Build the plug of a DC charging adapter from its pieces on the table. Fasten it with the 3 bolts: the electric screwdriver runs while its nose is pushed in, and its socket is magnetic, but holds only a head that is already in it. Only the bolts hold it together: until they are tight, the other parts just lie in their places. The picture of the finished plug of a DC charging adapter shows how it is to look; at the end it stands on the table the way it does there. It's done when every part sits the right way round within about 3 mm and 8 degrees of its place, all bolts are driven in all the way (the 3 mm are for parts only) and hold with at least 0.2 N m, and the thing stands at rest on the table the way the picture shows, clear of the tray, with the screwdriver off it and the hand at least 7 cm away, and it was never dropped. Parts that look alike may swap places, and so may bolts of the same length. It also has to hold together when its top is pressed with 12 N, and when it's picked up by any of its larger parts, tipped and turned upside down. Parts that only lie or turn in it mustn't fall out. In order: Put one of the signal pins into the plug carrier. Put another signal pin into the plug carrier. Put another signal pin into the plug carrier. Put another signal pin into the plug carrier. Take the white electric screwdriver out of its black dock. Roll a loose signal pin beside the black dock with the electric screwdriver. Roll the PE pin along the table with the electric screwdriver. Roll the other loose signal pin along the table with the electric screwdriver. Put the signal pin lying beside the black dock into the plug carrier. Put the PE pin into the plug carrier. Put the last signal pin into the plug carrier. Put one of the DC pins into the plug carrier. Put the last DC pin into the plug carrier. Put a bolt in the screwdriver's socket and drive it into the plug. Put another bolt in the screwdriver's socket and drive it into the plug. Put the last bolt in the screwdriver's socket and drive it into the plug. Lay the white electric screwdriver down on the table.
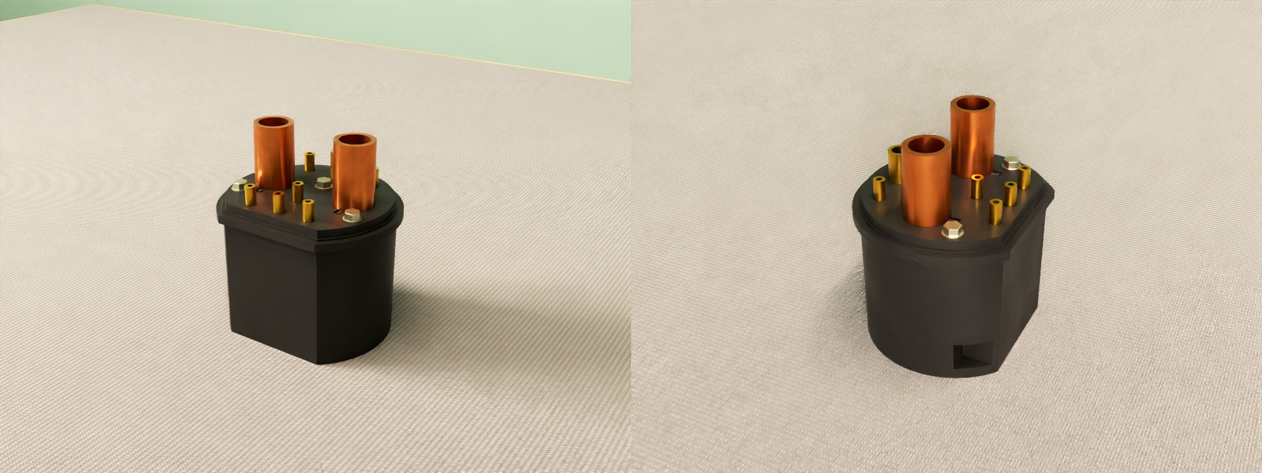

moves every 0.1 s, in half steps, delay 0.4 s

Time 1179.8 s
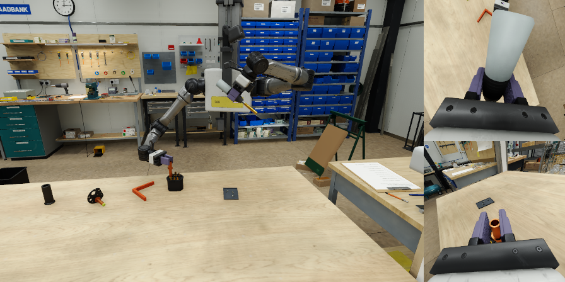C519 R440630558587509452452500412020e403612660 L519540525447582523537498593038e607524560

R501500497
R501502497
R500504500
R500506500
R500508500
R502510499
R502510499
R500510500
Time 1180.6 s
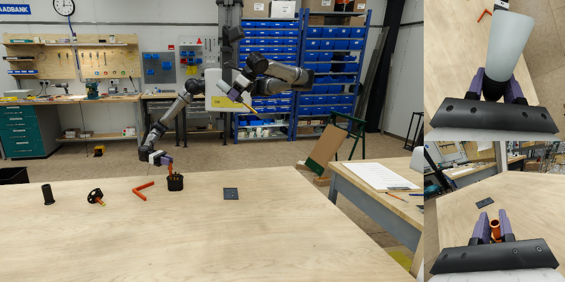C519 R440631557587508452452499412020e403612659 L519540525447582523537498593038e607524560

R500508500
R500508500
R500510500
R500512500
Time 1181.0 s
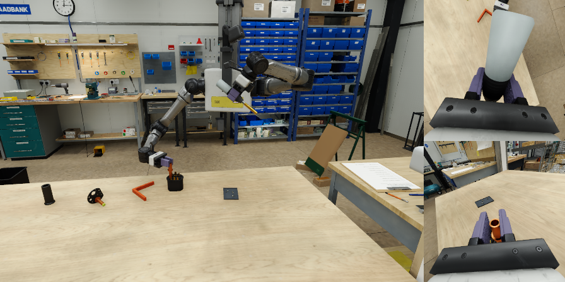C519 R440633557587509452452499412020e404613659 L519540525447582523537498593038e607524560

R500512500
R500510500
R500510500
R500510500
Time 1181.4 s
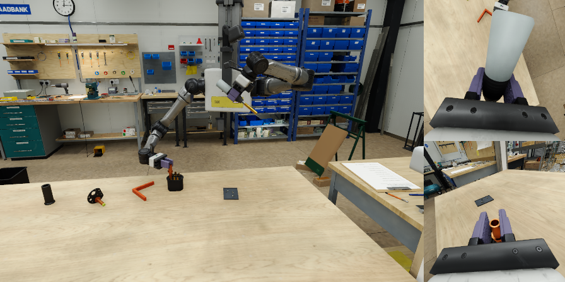C519 R440635558587508452452499412020e405613659 L519540525447582523537498593038e607524560

R500510500
R500508500
R499508498
R499510498
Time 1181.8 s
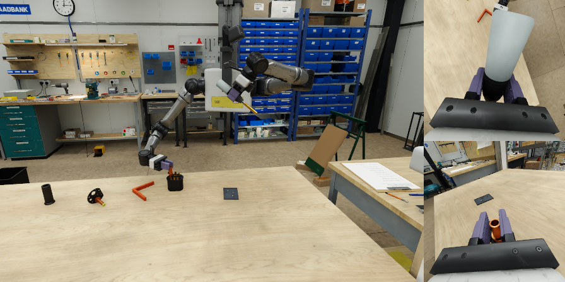C519 R440638558587508452452499412020e406614658 L519540525447582523537498593038e607524560

R502512499
R500510500
R500510500
R500508500
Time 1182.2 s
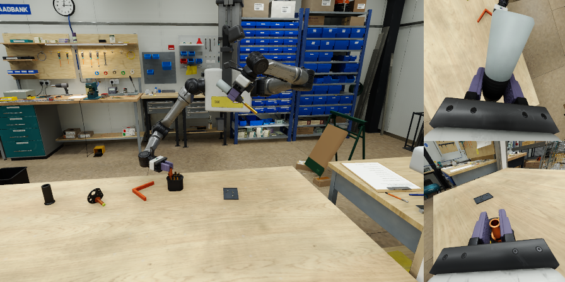C519 R440640558587508452452500412020e407615658 L519540525447582523537498593038e607524560

R500508500
R500506500
R500506500
hold
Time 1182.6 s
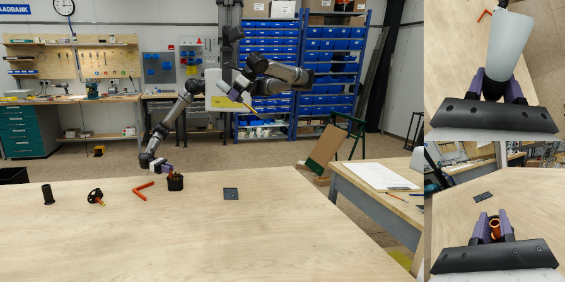C519 R440643558587508452452500412020e408615657 L519540525447582523537498593038e607524560

R503504501
hold
hold
hold
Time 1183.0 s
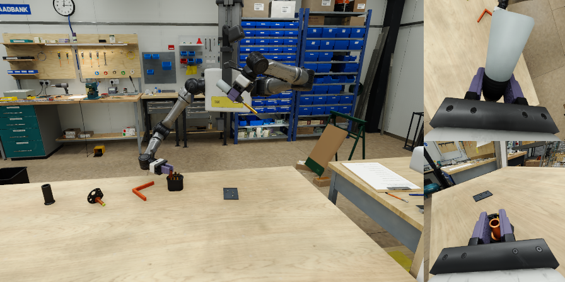C519 R440644558587509452452500412020e409616657 L519540525447582523537498593038e607524560

hold
hold
hold
R502498499499500498514
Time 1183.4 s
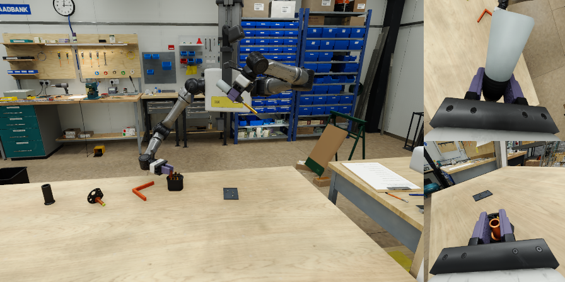C519 R440644558587509452452500412020e409616657 L518540525447582523537498593038e607524560

R502500499499500498504
hold
hold
hold
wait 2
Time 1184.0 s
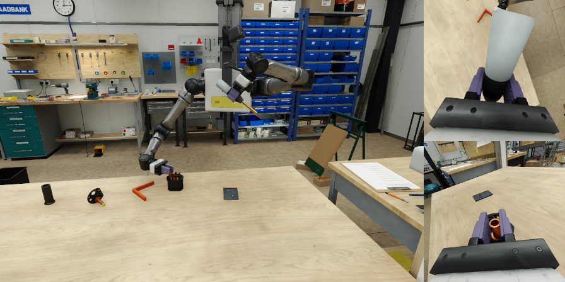C519 R440644558587508452452499412020e409616657 L518540525447582523537498593038e607524560

hold
hold
hold
hold
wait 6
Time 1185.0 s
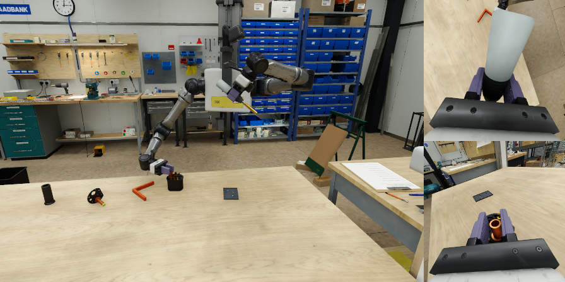C519 R440645558587508452452500412024e409616657 L519540525447582523537498593038e607524560

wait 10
R499498498
R499488498
R500476500
R497464502
R490454503
R474452510501498502500
R458456519503494505516
R465472520506486510500
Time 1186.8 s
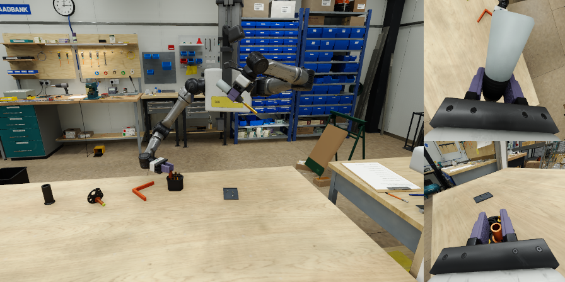C519 R440641558587508452452500412024e408616657 L519540525447582523537498593038e607524560

R484488512508478518500
R500500504508472523500
R504502503506470524500
R505504504506472524500
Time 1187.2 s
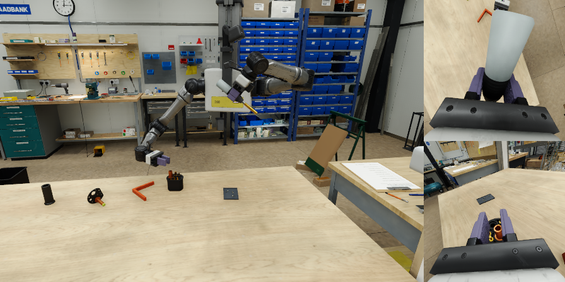C519 R434632561588511455454500411024e402611661 L519540525447582523537498593038e607524560

R503504505506472524500
R502504503505472525500
R501502502503472526500
R502504503500470525500
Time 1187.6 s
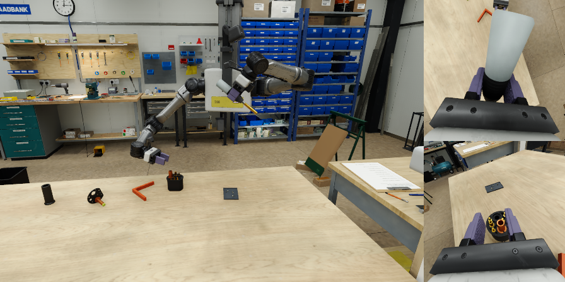C519 R433631563592528474474499404040e397604655 L519540525447582523537498593038e607524560

R502504503500470525500
R501504502499472526500
R501504502496472525500
R501504502495472524500
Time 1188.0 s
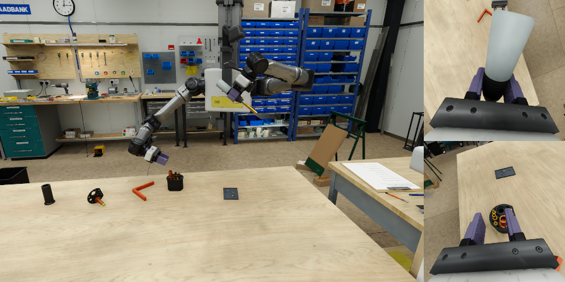C519 R434632564589546495494499400040e395599647 L519540525447582523537498593038e607524560

R500502500495472524500
R500502500493472524500
R499502498493472524500
R499504498492472523500
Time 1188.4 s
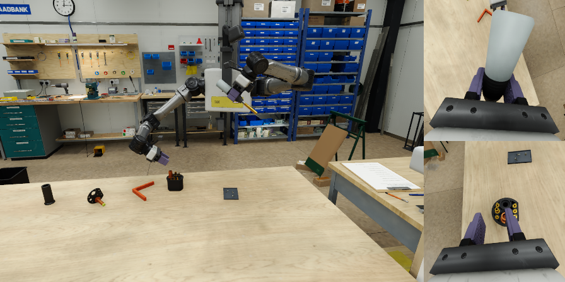C519 R434633564578562512516498401040e395596640 L518540525447582523537498593038e607524560

R499502498489470522500
R500502500488470520500
R499502498488470520500
R499502498487470518500
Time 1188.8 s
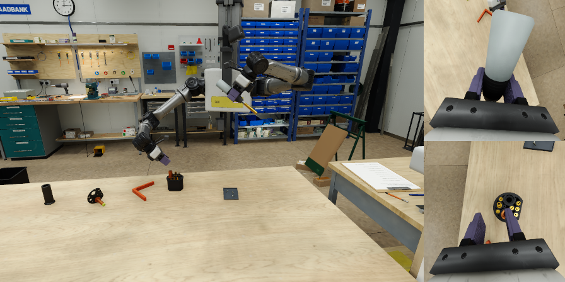C519 R433634564561575523537499407040e395593634 L519540525447582523537498593038e607524560

R498502497486470517500
R500502496485468515500e498486488
R501502497487468514500
R501502497486468512500
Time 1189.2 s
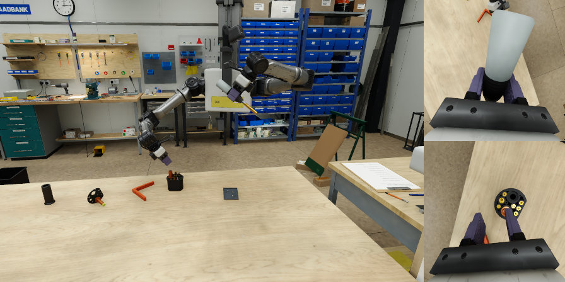C519 R433635564543586528557499418040e396590630 L519540525447582523537498593038e607524560

R501502497485468511500
R500502496487466510500
R502502495488466507500
R502504495488466507500
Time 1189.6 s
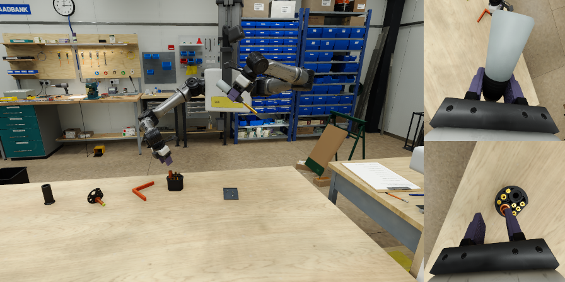C519 R433635563526593527575499434040e396588628 L519540525447582523537498593038e607524560

R503504496487466505500
R503502496489464504500
R502502495489464504500
R503502494489464501500
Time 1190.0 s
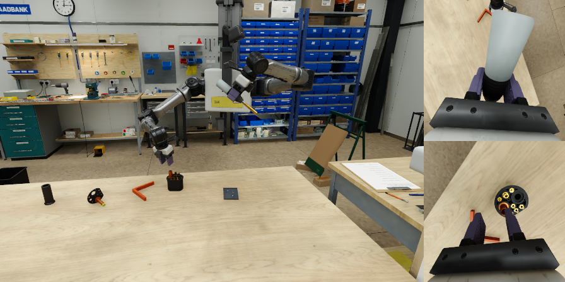C519 R433636562513596523589498455040e396587626 L519540525447582523537498593038e607524560

R504502495491464500500
R503502496491464500500
R503504496493464499500
R504504495493464499500
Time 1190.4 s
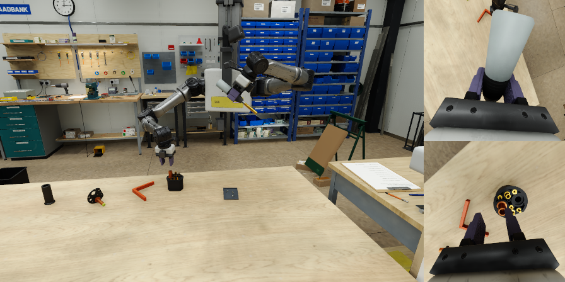C519 R434636561505599516598499481040e395586626 L519540525447582523537498593038e607524560

R506502494493464499500
R506502494495464498500
R504504495495462498500
R504504495495462498500
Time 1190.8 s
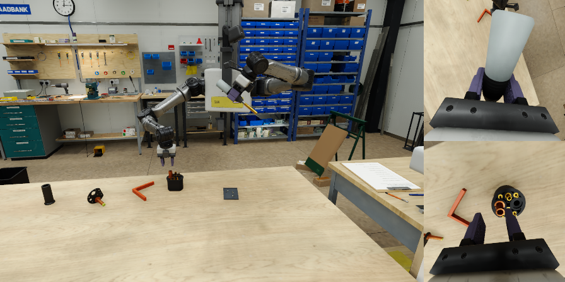C519 R434637560501599511600498508040e395585626 L519540525447582523537498593038e607524560

R504502495495464498500
R506502494494464497500e496490497
R506504494495464496500
R505504497496464497500
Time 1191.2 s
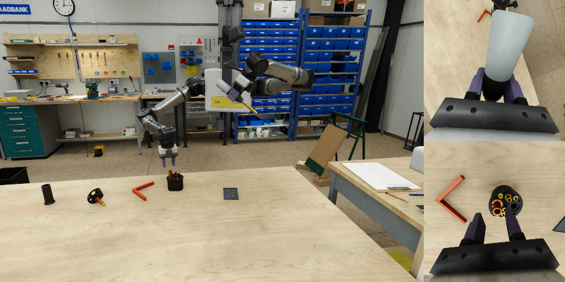C519 R436638559499600507593498536040e395585626 L519540525447582523537498593038e607524560

R506504499496466497500
R505502497496472497500
R501502497498482497500
R501500497499492498500
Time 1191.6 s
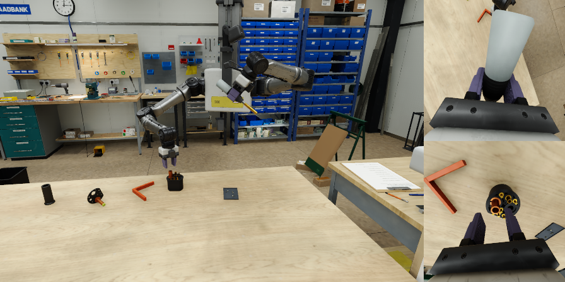C519 R437638558500600503580498560040e394583626 L518540525447582523537498593038e607524560

hold
hold
R500500500500500500500
hold
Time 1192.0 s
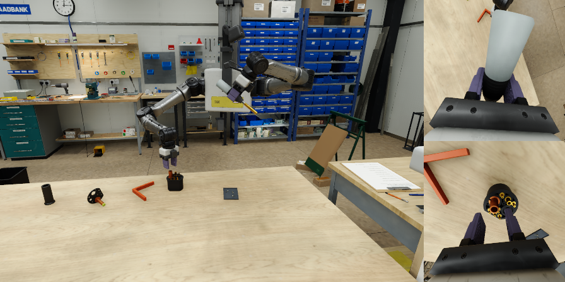C519 R438639558502600501568498574040e393583626 L519540525447582523537498593038e607524560

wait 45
R499500498500500500490
R500504500
R500512500
R499522503
R499530503
R499530503
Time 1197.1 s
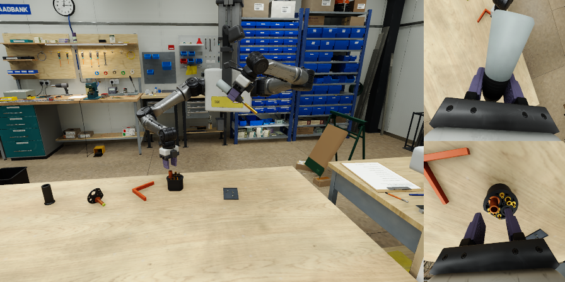C519 R438639558502600501567498574040e393583626 L519540525447582523537498593038e607524560

R501528502
R500524500
R500520500
R500512500
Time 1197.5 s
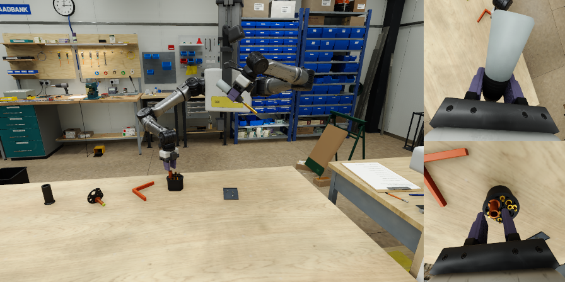C519 R438643558501600501568498574030e394585627 L519540525447582523537498593038e607524560

hold
R499500498
R499500498500500500470
hold
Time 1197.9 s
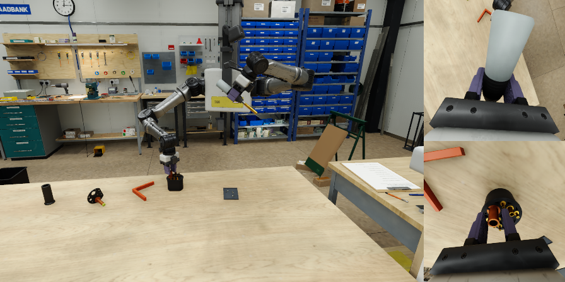C519 R438649559502600501567498574030e395587627 L519540525447582523537498593038e607524560

hold
hold
hold
hold
